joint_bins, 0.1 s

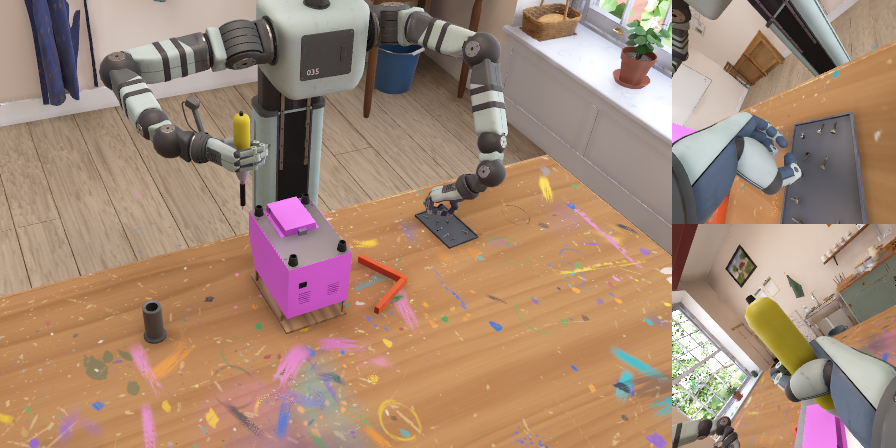R joints 141 94 35 105 -2 -36 -4, 492 -308 365, 8 100 3, 100 -8 1, 0, tips 13 38 101, 18 42 105, 6 39 103, -10 37 100. L joints 104 20 20 74 -3 -63 -137, 467 180 34, -3 -5 -100, 66 75 -6, 4, tips 14 -28 90, 15 -52 92, 6 -36 62, -9 -34 55. Torso joints 711. Base. Camera 1697 -772 1218, -69 37 -63, 42 90 7

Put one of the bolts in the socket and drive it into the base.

127 124 126 130 123 132 130 0 128 128 128 128 128 128 128 128 128 128 128 128 128 128 128 128 128 128 128 12 128 128 128 128 128 128 128 128 128 128 128 128 128 128 128 128
